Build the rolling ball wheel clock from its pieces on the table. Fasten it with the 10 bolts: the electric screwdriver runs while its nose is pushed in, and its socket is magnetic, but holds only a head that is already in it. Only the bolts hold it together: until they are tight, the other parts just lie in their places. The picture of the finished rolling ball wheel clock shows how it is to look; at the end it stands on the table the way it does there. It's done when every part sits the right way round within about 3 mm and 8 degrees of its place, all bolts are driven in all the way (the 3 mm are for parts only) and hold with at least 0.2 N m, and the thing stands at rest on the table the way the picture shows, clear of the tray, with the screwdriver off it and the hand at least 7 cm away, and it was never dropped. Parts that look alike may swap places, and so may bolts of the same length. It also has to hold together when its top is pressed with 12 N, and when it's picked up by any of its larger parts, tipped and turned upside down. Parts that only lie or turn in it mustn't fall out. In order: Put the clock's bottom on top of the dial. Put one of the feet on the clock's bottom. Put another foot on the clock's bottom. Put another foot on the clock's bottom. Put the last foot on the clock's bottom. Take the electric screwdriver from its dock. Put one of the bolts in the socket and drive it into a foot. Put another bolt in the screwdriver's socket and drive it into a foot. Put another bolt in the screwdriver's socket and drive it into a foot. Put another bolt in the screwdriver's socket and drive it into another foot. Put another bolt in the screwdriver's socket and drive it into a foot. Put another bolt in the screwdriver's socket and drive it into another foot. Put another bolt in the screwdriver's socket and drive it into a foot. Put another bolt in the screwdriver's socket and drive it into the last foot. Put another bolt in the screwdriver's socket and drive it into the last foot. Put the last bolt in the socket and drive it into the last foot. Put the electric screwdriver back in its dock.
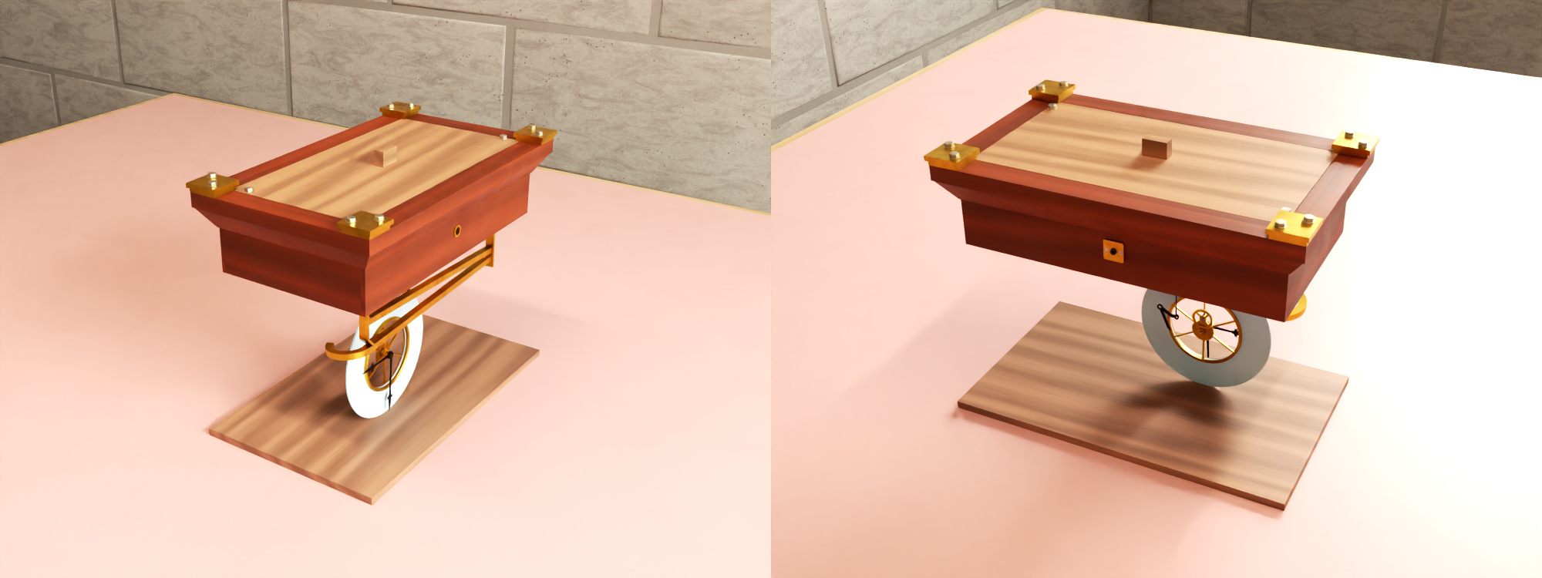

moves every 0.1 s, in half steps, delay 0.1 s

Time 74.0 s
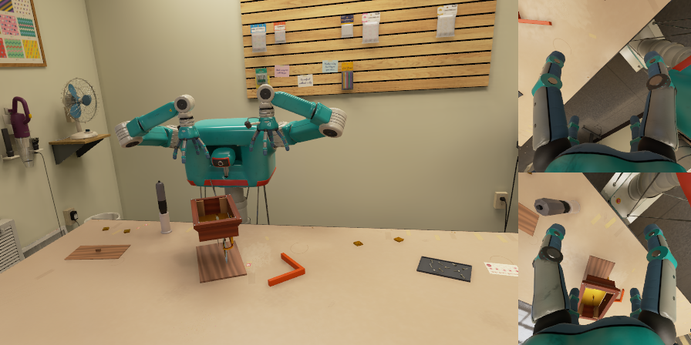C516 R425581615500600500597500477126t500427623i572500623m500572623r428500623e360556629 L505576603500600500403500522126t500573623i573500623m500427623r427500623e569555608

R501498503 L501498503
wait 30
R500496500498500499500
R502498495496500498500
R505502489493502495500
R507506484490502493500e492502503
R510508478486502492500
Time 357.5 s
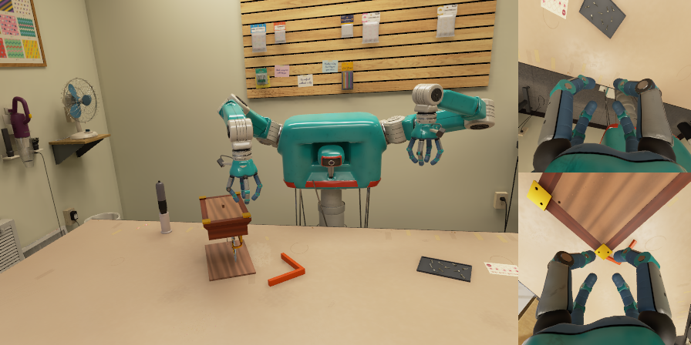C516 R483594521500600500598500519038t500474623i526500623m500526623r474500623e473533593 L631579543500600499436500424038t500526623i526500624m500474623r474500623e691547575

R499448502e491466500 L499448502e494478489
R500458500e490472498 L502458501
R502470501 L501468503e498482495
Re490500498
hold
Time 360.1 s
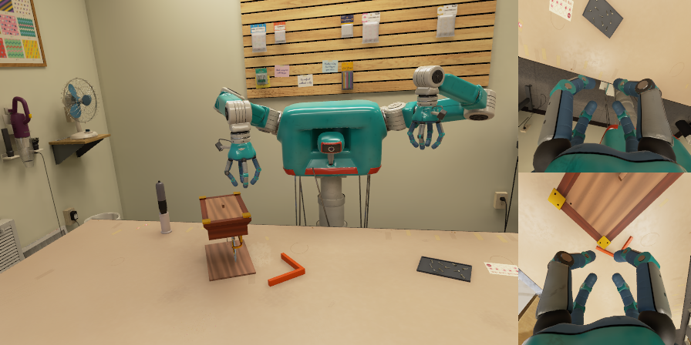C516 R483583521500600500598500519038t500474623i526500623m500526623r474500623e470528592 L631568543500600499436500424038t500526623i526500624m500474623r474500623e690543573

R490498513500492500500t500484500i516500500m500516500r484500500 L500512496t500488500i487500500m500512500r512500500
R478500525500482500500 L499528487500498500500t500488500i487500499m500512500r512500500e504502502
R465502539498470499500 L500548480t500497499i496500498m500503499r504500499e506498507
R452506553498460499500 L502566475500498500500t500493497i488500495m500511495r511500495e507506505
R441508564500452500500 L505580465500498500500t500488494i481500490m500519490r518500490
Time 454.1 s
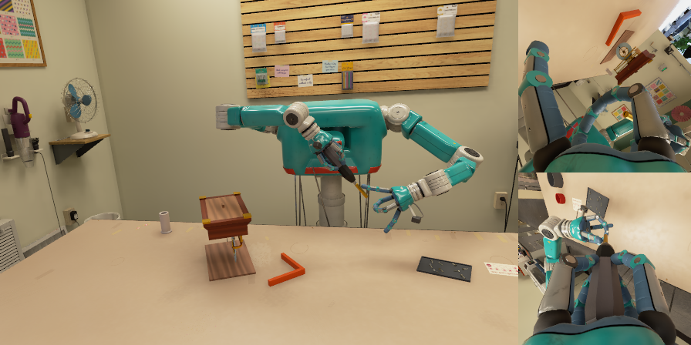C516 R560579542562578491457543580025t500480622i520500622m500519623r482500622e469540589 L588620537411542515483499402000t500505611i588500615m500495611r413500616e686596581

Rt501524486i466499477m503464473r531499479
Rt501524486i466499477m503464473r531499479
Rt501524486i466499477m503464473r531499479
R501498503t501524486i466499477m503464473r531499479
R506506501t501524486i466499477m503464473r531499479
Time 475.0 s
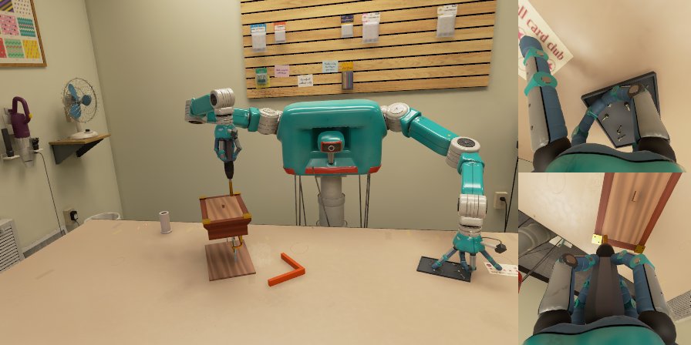C516 R467576574501600502406500535025t500481622i520500622m500519623r482500623e432538634 L651662504500600500485500401000t500505611i590500614m500494610r407500611e676584568

Rt501524486i466498476m504465475r530497480 Lt500496497i499500501m500506496r504500503
R499504502t501524486i466498477m505465475r530497480 L499498502i498500501r505500504
Rt501524486i466498477m505465475r530497480 L499494502i496500503m500505497r505500504
Rt501524486i467498478m505465475r530497480 L499490502t500497498m500504498r505500504
Rt501524486i466498477m505465475r530497480 L500484500i496500503m500503498r505500504
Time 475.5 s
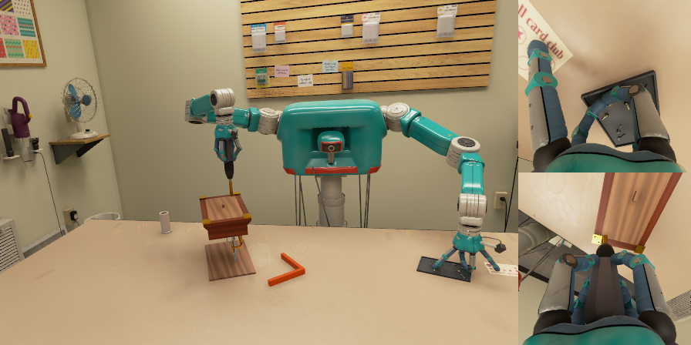C516 R467576574500600502406500534025t500480622i520500622m500519623r482500623e432538634 L651661505500600500485500401000t500505610i588500616m500494611r410500614e676584568

Rt501524486i466498477m505465475r530497480 L500480500t500498499i500500499r503500502
Rt501524486i466498477m505465475r530497480 L500476500r500500499
Rt501524486i466498477m505465475r530497480 L499476502t500499499i503500498m500502498
Rt501524486i466498477m505465475r530497480 L499484502i505500497r496500497
Rt501524486i466498477m505465475r530497480
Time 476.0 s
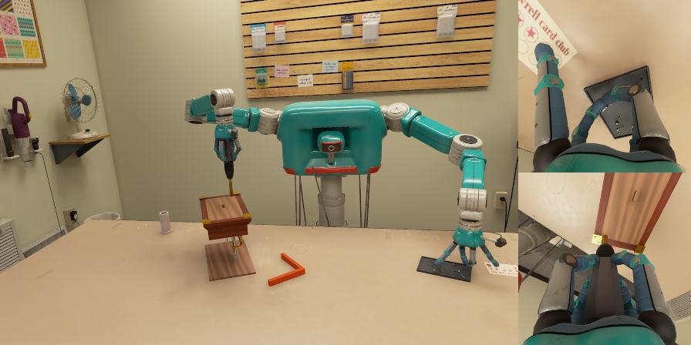C516 R467576574501600502406500535025t500480622i520500622m500519623r482500623e432538634 L650657505500600499485500401000t500505611i586500617m500494610r415500617e678581568

Rt501524486i466498477m505465475r530497480 Li504500497m500502499r495500496
Rt501524486i466498477m505465475r530497480
Rt501524486i466498477m505465475r530497480 Lr496500497
Rt501524486i466498477m505465475r530497480 Li503500498
Rt501524486i466498477m505465475r530497480
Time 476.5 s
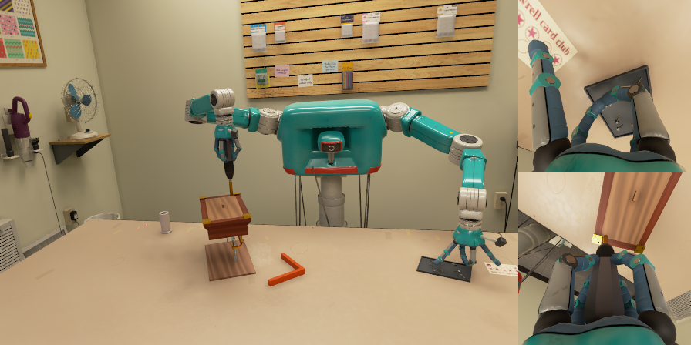C516 R467576574501600502406500535025t500480622i520500622m500519623r482500623e432538634 L651657505500600500485500401000t500505610i589500615m500494611r412500616e678581568

Rt501524486i466498477m505465475r530497480
Rt501524486i466498477m505465475r530497480 Lr497500498
Rt501524486i466498477m505465475r530497480
Rt501524486i466498477m505465475r530497480
Rt501524486i466497477m505465475r530497480
Rt501524486i466497477m505465475r530497480
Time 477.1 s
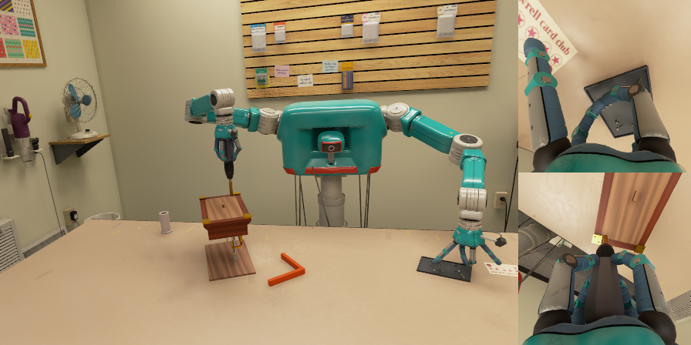C516 R467576574501600502406500535025t500480622i520500622m500519623r482500623e432538634 L651657505500600500485500401000t500505611i591500613m500494611r409500613e678581568

Rt501524486i466497477m505465475r530497480
Rt501524486i466497477m505465475r530497480
Rt501524486i466497477m505465475r530497480
Rt501524486i466497477m505465475r530497480
R501502503t501524486i466497477m505465475r530497480 L500492500
R502496501t501524486i466497477m505465475r530497480 L499486502
R502486501t501524486i467497477m505465475r530497480 L495476507500500504500
R501474503t501524486i466497477m505465475r530497480 L486466511502500510500
R501460503t501525485i466497476m505466475r530497480 L470456519503500517500
R503452503t501525485i465497476m505466475r530497480 L455448528504500526500
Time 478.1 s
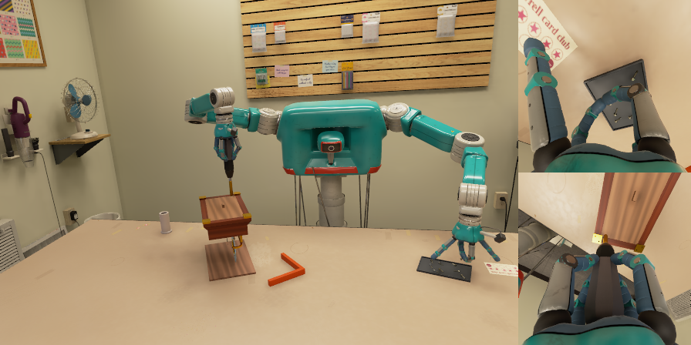C516 R467573574501600503406500535025t500480622i520500622m500519623r482500623e432537633 L648652506495600501485500401000t500505610i591500613m500494611r409500613e681579569

R513456501501504498500t501525485i466497476m505466475r530497480 L440448537505500533500
R529464493501508494500t501524485i466497476m505466475r530497479 L432452540507502538500
R549474482499510488500t501524485i466497476m505466475r530497479 L428456540508502541500
R568484475497514483500t501525485i466497476m505466475r530497480 L424462543508500541500
R582490468498518479500t501525485i466497476m505466475r530497480e518498460 L424462543508500541500
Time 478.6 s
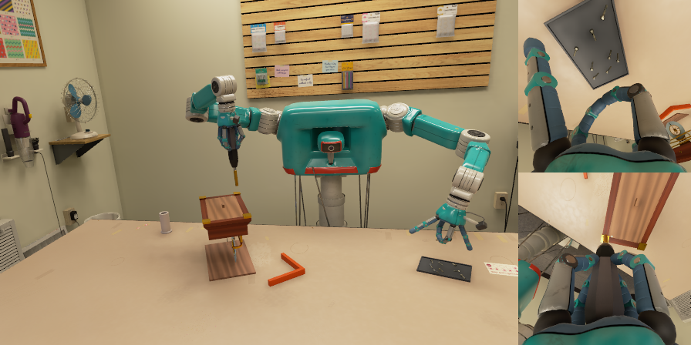C516 R475565571507600502409506541025t500480622i520500622m500519623r482500623e435535627 L629639516462592506485500401000t500505610i591500613m500494611r409500613e688579574

R590494465499520478500t501525485i466497476m505466475r530497480 L429462543508502541500t500499500
R594494465499522478500t501524485i466497476m505466475r530497479 L431462542508502541500
R597494468500522476500t501524485i466497476m505466475r530497479 L430462544507500543500
R596494470500520476500t501525485i466497476m505466475r530497480 L430460545506500542500
R594496470500520476500t501525485i466497476m505466475r530497480 L430460544506502540500m500503498
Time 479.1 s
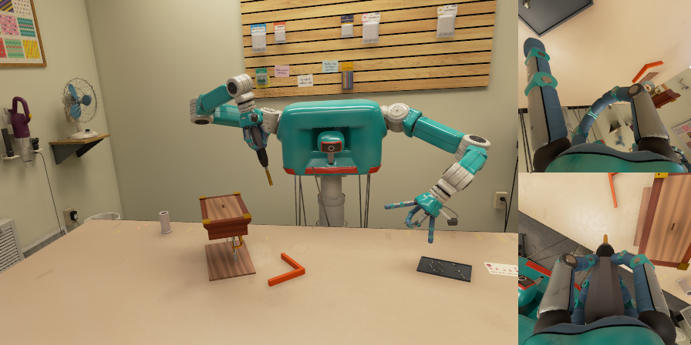C516 R501564561529596499422524557025t500480622i520500622m500519623r482500623e443537613 L608629527430571512484500401000t500505611i591500613m500494611r409500613e690587579

R594496465502520475500t501525485i466497476m505466475r530497480 L434462541507502538500t500499499
R596496461502518475500t501524485i466497476m505466475r530497480 L442464533506500536500
R595496463502518477500t501524485i466497476m505466475r530497479 L455470524503500528500
R596496466504518476500t501525485i466497476m505466475r530497479 L467480516503500519500
R589496472506518476500t501525485i466497476m505466475r530497480 L483490510502500510500
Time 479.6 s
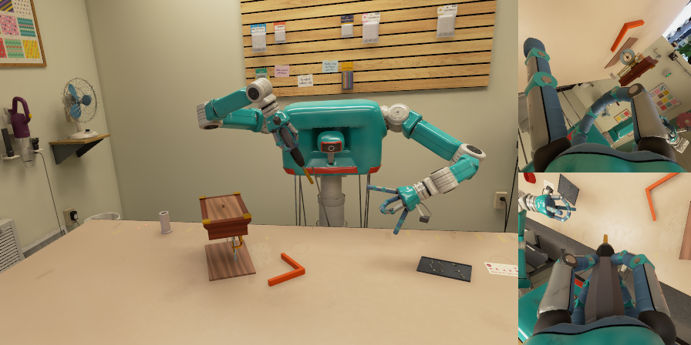C516 R529564551549587494441538571025t500480622i520500622m500519623r482500623e453541600 L591620536412545515483499401000t500505611i591500613m500494611r409500613e687595582

R581500475505516478500t501525485i466497476m505466475r530497480e533510469 L493494506
R571504479504512482500t501525485i466497476m505466475r530497479
R559508485501510487500t501524485i466497476m505466475r530497479
R551524488501506492500t501524485i466497476m505466475r530497479
R548540491500502496500t501525485i466497476m505466475r530497480
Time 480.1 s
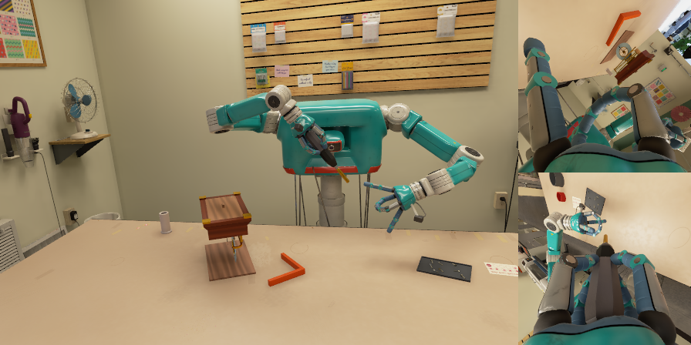C516 R549567545562578491457543579025t500480622i520500622m500519623r482500623e462545592 L590619537411542515483500401000t500505611i591500613m500494611r409500613e686596582

R544546493t501525485i466497477m505466476r530497480
R537542495t501525485i466497476m505466475r530497480
R528530495t501525485i466497476m505466475r530497479
R521520496t501524485i466497476m505466475r530497479
R512508499t501525485i466497476m505466475r530497479
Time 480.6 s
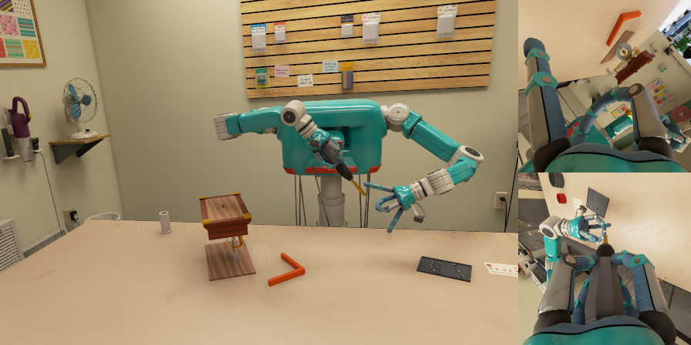C516 R560579542562578491457543580025t500481622i520500622m500519623r482500623e469550588 L590619537411543515483500401000t500505611i591500613m500494611r409500613e686596582

R504502502t501525485i466497476m505466475r530497480
Rt501525485i466497476m505466475r530497480
Rt501525485i466497476m505466475r530497479
Rt501525485i466497476m505466475r530497479
R499494502t501525485i466497476m505466475r530497479
Rt501525485i466497476m505466475r530497479
Rt501525485i466497476m505466475r530497479
Rt501525485i466497476m505466476r530497480
Rt501525485i466497476m505466476r530497480
Rt501525485i466497476m505466476r530497480
Rt501525485i466497476m505466476r530497480
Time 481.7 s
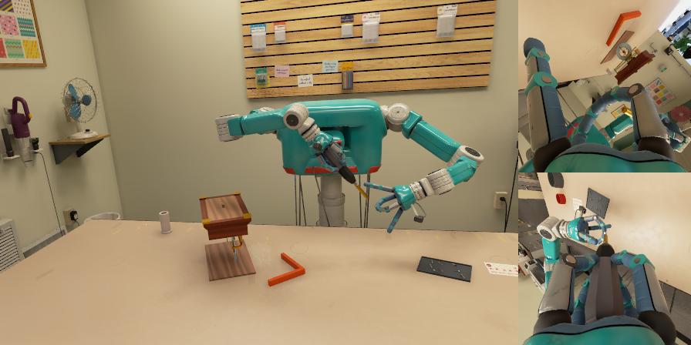C516 R561580542562578491458543580025t500481622i520500622m500519623r482500623e469550588 L590619537411543515483500401000t500505611i591500613m500494611r409500613e686596582

Rt501525485i466497476m505466476r530497480
Rt501525485i466497476m505466476r530497480
Rt501525485i466497476m505466476r530497480
Rt501525485i466497476m505466476r530497480
Rt501525485i466497476m505466476r530497480
R505500502t501525485i466497476m505466476r530497480
R513506501t501525485i466497476m505466476r530497480
R517514501t501525485i466497476m505466476r530497480
R520516500t501525485i466497476m505466476r530497480
R517512501t501525485i466497476m505466476r530497480
R512508503t501525485i466497476m505466476r530497480
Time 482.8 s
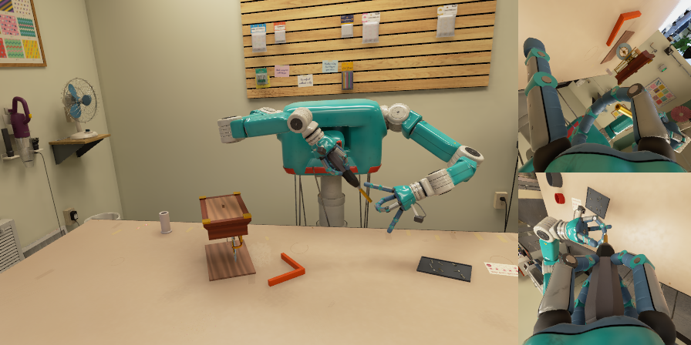C516 R565584541562578491458543580025t500481622i520500622m500519623r482500623e472552586 L590619537411543515483500401000t500505611i591500613m500494611r409500613e686596582

R508506501t501525485i466497476m505466476r530497480 L501494503
R508504501t501525485i466497476m505466476r530497480
R507500503t501525485i466497476m505466476r530497480
Rt501524485i466497476m505466475r530497479
R501496503t501524486i466497477m505466476r530497480
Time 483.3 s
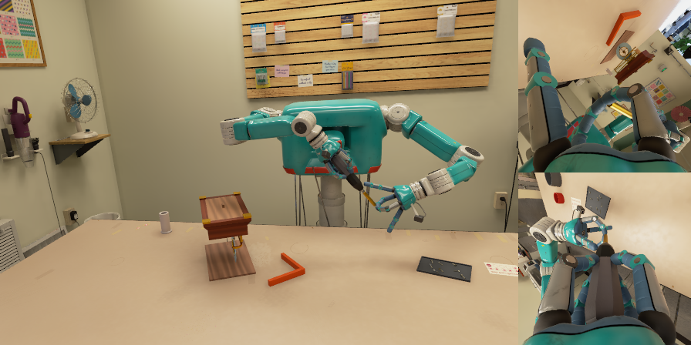C516 R567587541562578491458543580025t500481622i520500622m500519623r482500623e473553586 L590619537411543515483500401000t500505611i591500613m500494611r409500613e687596582

R502498501t501525485i466497477m505466476r530497480
R502500501t501525485i466497477m505466476r530497480
R501500503t501525485i466497477m505466476r530497480
Rt501525485i466497476m505466476r530497480
R501496503t501524485i466497476m505466476r530497480
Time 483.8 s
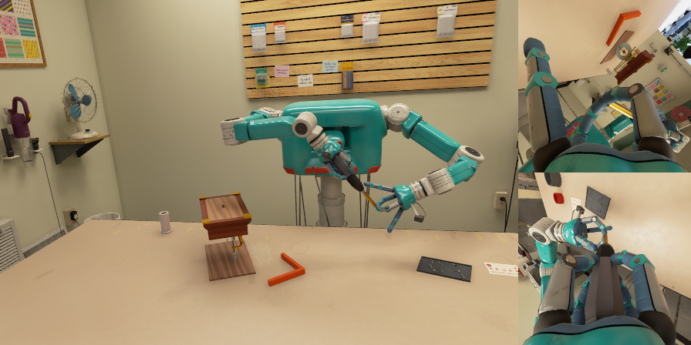C516 R567587541562578491458543580025t500481622i520500622m500519623r482500623e474554585 L590619537411543515483500401000t500505611i591500613m500494611r409500613e687596582

R504496502t501524486i466497477m505466476r530497480
Rt501525485i466497477m505466476r530497480
R503498503t501525485i466497477m505466476r530497480
R503502503t501525485i466497477m505466476r530497480 L499496502
R501500503484480502500t501525485i466497477m505466476r530497480
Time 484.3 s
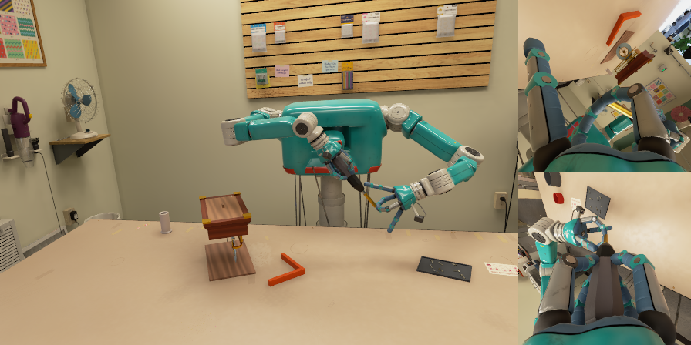C516 R567588541562578491458543580025t500481622i520500622m500519623r482500623e474554585 L590619537411543515483500401000t500505611i591500613m500494611r409500613e687596582

R499496502464454506500t501524486i466497477m505466476r530497480
R500496500466454507500t501525485i466497477m505466476r530497480
R502500501479470504500t501525485i466497477m505466476r530497480
R501500503474468504500t501525485i466497476m505466476r530497480
R500496504462450507500t501524485i466497476m505466476r530497480
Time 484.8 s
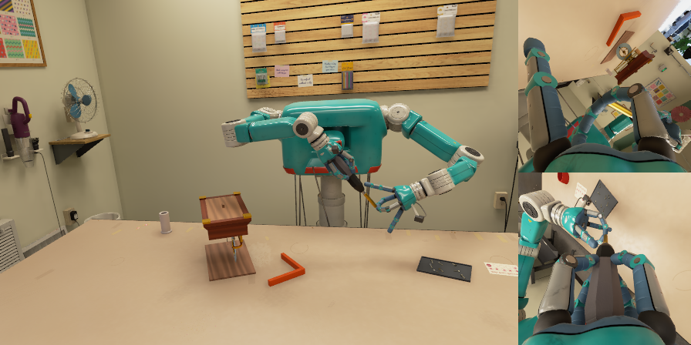C516 R567588541562578492432558545025t500481622i520500622m500519623r482500623e474556585 L590619536411543515483500401000t500505611i591500613m500494611r409500613e687596582

R500494504466454507500t501524485i465497476m505466476r530497480
R503496503478470506500t501525485i466497476m505466476r530497480
R501496503474468504500t501525485i466497477m505466476r530497480
R499492502462450507500t501525485i466497477m505466476r530497480
R499492502464454506500t501525485i466497476m505466476r530497480
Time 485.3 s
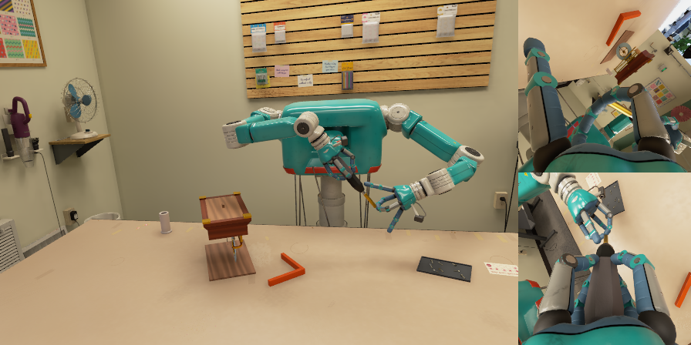C516 R567588541560580492420560495025t500481622i520500622m500519623r482500623e476557585 L590619537411542515483500401000t500505611i591500613m500494611r409500613e687596582

R502496501477472503500t501525485i465497476m505466476r530497480
R503498503486482502500t501525485i465497475m505466476r530497480
R503496503486482502500t501525485i465497475m505466476r530497480
R499494502488486501500t501525485i466497476m505466476r530497480
R496492505496494500500t501525485i466497476m505466476r530497480
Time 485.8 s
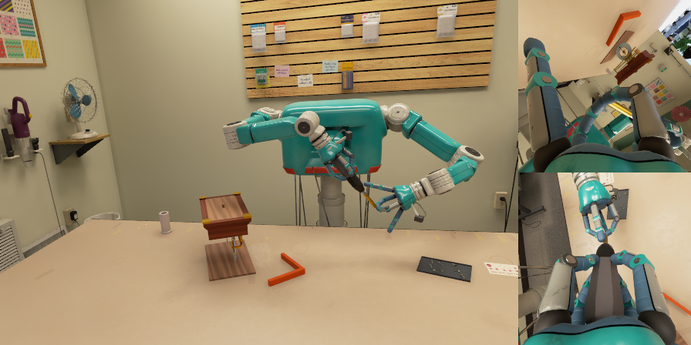C516 R567588541559580491422554469025t500481622i520500622m500519623r482500623e476557584 L590619537411542515483500401000t500505611i591500613m500494611r409500613e687596582

R494488504t501525485i466497476m505466476r530497480
R492486503t501525485i466497476m505466476r530497480
R491482505t501525485i466497476m505466476r530497480
R489478504t501525485i465497476m505466476r530497480
R489478504t501525485i466497476m505466476r530497480
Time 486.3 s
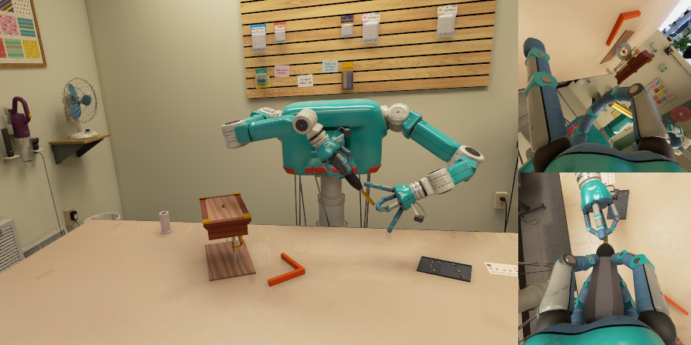C516 R565585541559580491422554468025t500481622i520500622m500519623r482500623e474556585 L590619537411543515483500401000t500505611i591500613m500494611r409500613e687596582

R489482504t501525485i466497476m505466476r530497480 L499500502t500498499
R492488503t501525485i465497476m505466476r530497480 Lm500501499
Rt501525485i465497476m505466476r530497480
Rt501525485i465497476m505466476r530497480 L501496503
Rt501525485i466497476m505466476r530497480
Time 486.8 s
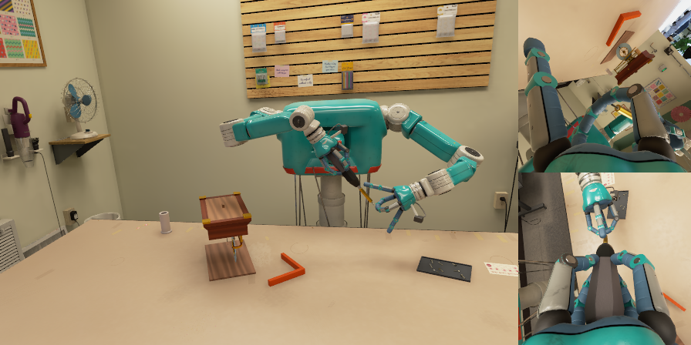C516 R564583542559580492422554468025t500481622i520500622m500519623r482500623e473555586 L590619537411543515483500401000t500504610i591500613m500495610r409500613e686596582

Rt501525485i466497476m505466476r530497480
Rt501525485i466497476m505466476r530497480
Rt501525485i466497476m505466476r530497480
Rt501525485i466497476m505466476r530497480
Rt501525485i466497476m505466476r530497480
Rt501525485i466497476m505466476r530497480
Rt501525485i466497476m505466476r530497480
Rt501525485i466497476m505466476r530497480
Rt501525485i466497476m505466476r530497480
Rt501525485i466497476m505466476r530497480
Rt501525485i466497476m505466476r530497480
Rt501525485i466497476m505466476r530497480
Rt501525485i466497476m505466476r530497480
Rt501525485i466497476m505466476r530497480
Rt501525485i466497476m505466476r530497480
Rt501525485i466497476m505466476r530497480
Rt501525485i466497475m505466476r530497479
Rt501525485i466497475m505466476r530497479
Rt501525485i466497476m505466476r530497479
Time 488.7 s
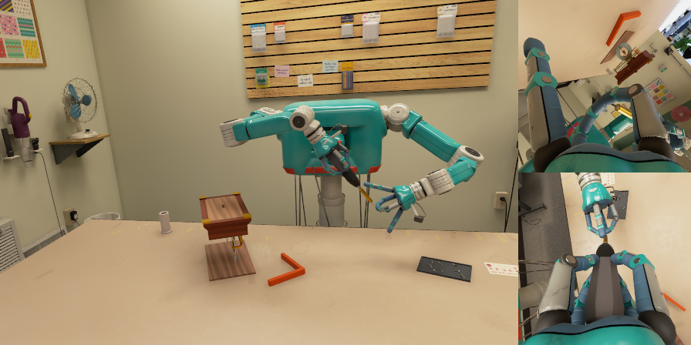C516 R564583541559580492422554468025t500481622i520500622m500519623r482500623e473555586 L590619537411543515483500401000t500504610i591500613m500495610r409500613e686596582

R497492503t501525485i466497476m505466476r530497479 L502496501
R491486505t501525485i466497476m505466476r530497479 L506496501
R484476506t501525485i466497476m505466476r530497480 L513498499
R474464510t501525485i466497476m505466476r530497480 L523500497501498498500
R463456514501500503500t501525485i466497475m505466476r530497479 L534502493505496493500
R450450519502504505500t501525485i465497475m505466476r530497479 L545506487514490484500t500502500i502500498m500499500r498500498e518484504
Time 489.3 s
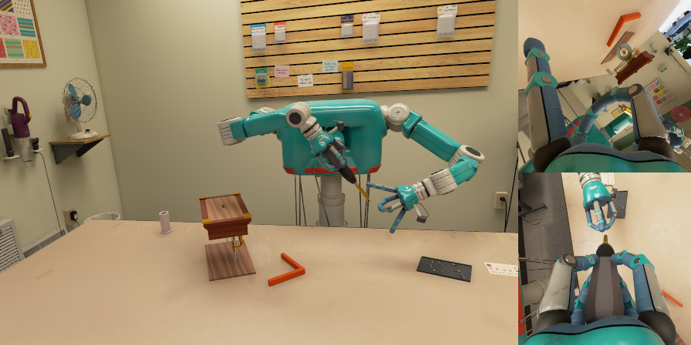C516 R559578543559580492422554469025t500481622i520500622m500519623r482500623e469552588 L594619536411544515484501401000t500504610i591500613m500495610r409500613e689594583

R440452526506508507500t501525485i466497476m505466476r530497479 L549512482519484476500t500506501i504500497m500495501r496500497
R431460533509510510500t501525485i466497476m505466476r530497479 L550516476526478466500t500508501i505500496m500493501r495500496
R424468539511514514500t501525485i466497476m505466476r530497479 L550516472529474458500
R418470538512516516500t501525485i465497475m505466476r530497479 L549520469530468456500t500504500
R417472540512516516500t501525485i465497475m505466476r530497479 L546522470530464456500
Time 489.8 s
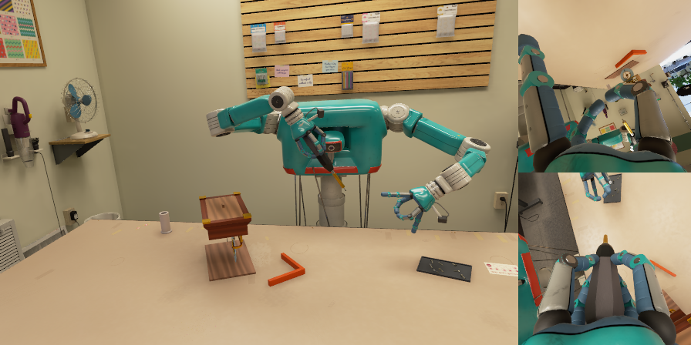C516 R540569550550586492414548481025t500481622i520500622m500519623r482500623e457543597 L608625529425565511508525404010t500512612i596500609m500489611r404500609e692584580

R416474542512516518500t501525485i466497476m505466476r530497479e457466547 L548524471528462456500
R415476543512518518500t501525485i466497476m505466476r530497479 L549524469524458456500
R416476542512518518500t501525485i466497476m505466476r530497479 L549522469521456457500
R418480538510518517500t501525485i465497475m505466476r530497479 L549522469519456458500
R416486537510518517500t501525485i465497475m505466476r530497479 L549522469514454458500
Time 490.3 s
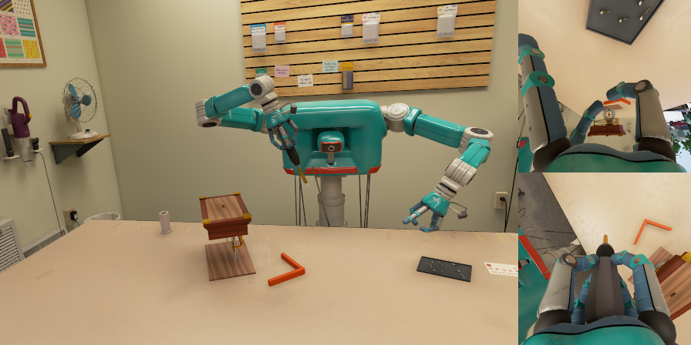C516 R516563561533594495406533500025t500481622i520500622m500519623r482500623e445536610 L622633520453588506555535424012t500513611i596500609m500488611r404500609e689575574

R414492541509518519500t501525485i466497476m505466476r530497479 L546520470510450458500
R415496543509518519500t501525485i466497476m505466476r530497479 L545520472507450459500
R415498543507520518500t501525485i466497476m505466477r530497480 L545524472504452462500
R416496542505520518500t501525485i465497475m505466476r530497479e473486560 L540530474502456466500
R416494537505518518500t501525485i465497475m505466476r530497479 L533534480501464472500
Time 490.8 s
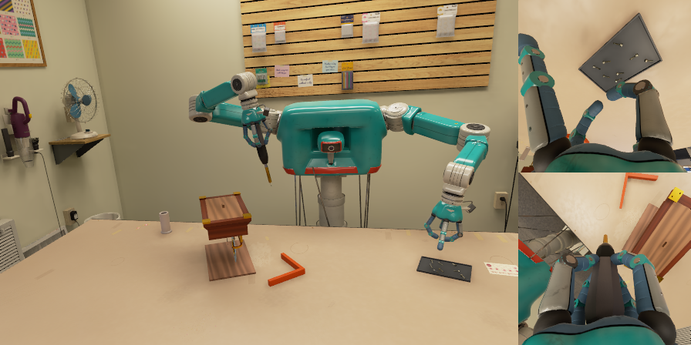C516 R492563572516599498403516520025t500481622i520500622m500519623r482500623e436533626 L636641511488599500592511462012t500513611i596500609m500488611r404500609e682572568

R421496535505518518500t501525485i466497475m505466476r530497479 L525534487499476482500
R433502534504516515500t501525485i466497476m505466476r530497479 L515532496499486488500
R449506526503512512500t501525485i466497476m505466476r530497479 L506524501
R466510518502508510500t501525485i465497475m505466476r530497479 L501516503
R484508511t501525485i465497475m505466476r530497479 L499506502500500500500
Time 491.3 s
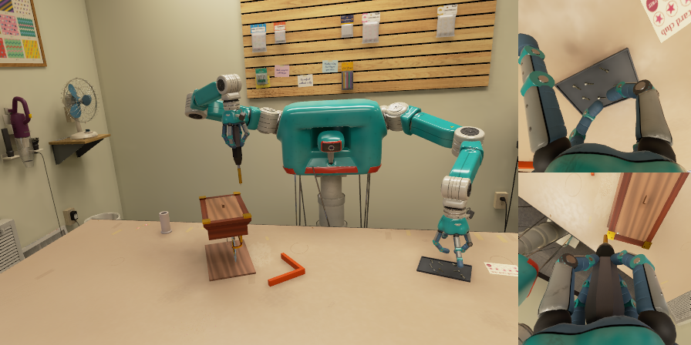C516 R473565580502600500406502534025t500481622i520500622m500519623r482500623e432532637 L640650509501600499597499477012t500513611i596500609m500488611r404500609e678575567

R497504507t501524485i465497475m505466476r530497479
Rt501524485i466497475m505466476r530497479
R501496503t501525485i466497476m505466476r530497479
Rt501525485i466497476m505466477r530497480
Rt501525485i465497475m505466476r530497479
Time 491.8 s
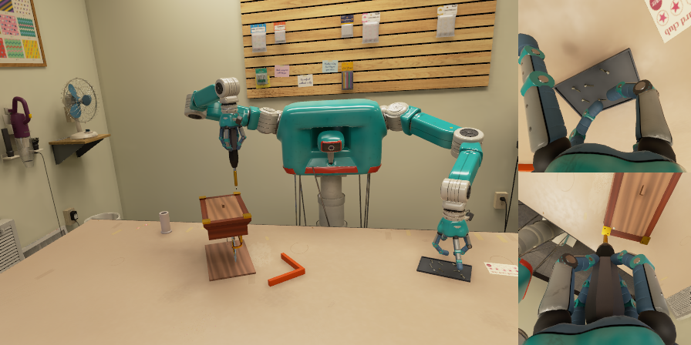C516 R471567580500600500406500535025t500481622i520500622m500519623r482500623e432533638 L640651509501600500597499477012t500513611i596500609m500488611r404500609e678575567

Rt501524485i465497475m505466476r530497479
Rt501524485i465497475m505466476r530497479
Rt501525485i466497476m505466476r530497479
Rt501525485i466497476m505466477r530497480
Rt501525485i466497475m505466476r530497479
Rt501524485i465497475m505466476r530497479
Rt501524485i465497475m505466476r530497479
Rt501525485i466497475m505466476r530497479
Rt501525485i466497476m505466477r530497480
Rt501525485i466497476m505466476r530497479
